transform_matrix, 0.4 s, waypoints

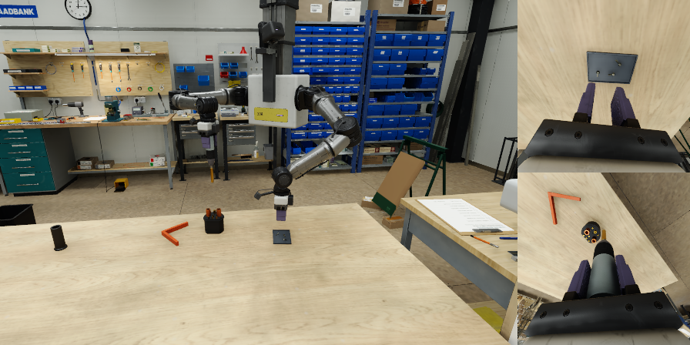R 520 -73 385, 0 0 -100, -100 -9 0, 37. L 505 286 114, 0 0 -100, -92 -38 0, 28. Base. Camera 1534 801 689, -81 -49 -32, -52 86 -1
right matrix: 0.088 -0.996 0.001 0.520 -0.996 -0.088 0.000 -0.073 0.000 -0.001 -1.000 0.385; gripper: 0.037
left matrix: 0.385 -0.923 -0.003 0.505 -0.923 -0.385 0.000 0.286 -0.001 0.002 -1.000 0.114; gripper: 0.028
base: 0.000 0.000 0.000

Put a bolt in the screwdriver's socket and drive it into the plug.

right matrix: 0.088 -0.996 0.003 0.520 -0.996 -0.088 0.000 -0.073 0.001 -0.003 -1.000 0.387; gripper: 0.000
left matrix: 0.415 -0.906 -0.087 0.505 -0.886 -0.424 0.185 0.321 -0.205 0.001 -0.979 0.062
